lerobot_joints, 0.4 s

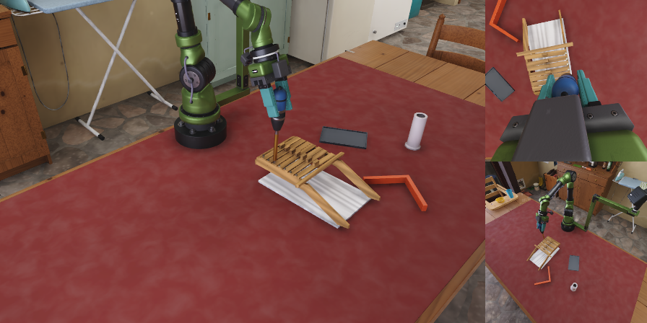R joints -26 -12 -28 120 -21 56 -16, 356 -27 250, 40 0 -92, 4 -100 2, 40. Camera 985 -755 771, -59 56 -58, 69 73 1
{"j1.pos": -26.0, "j2.pos": -12.4, "j3.pos": -27.6, "j4.pos": 119.9, "j5.pos": -20.9, "j6.pos": 55.9, "j7.pos": -16.4, "grip.pos": 43}

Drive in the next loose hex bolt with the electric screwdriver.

{"j1.pos": -25.9, "j2.pos": -12.5, "j3.pos": -27.9, "j4.pos": 119.9, "j5.pos": -20.9, "j6.pos": 56.0, "j7.pos": -16.8, "grip.pos": 0}
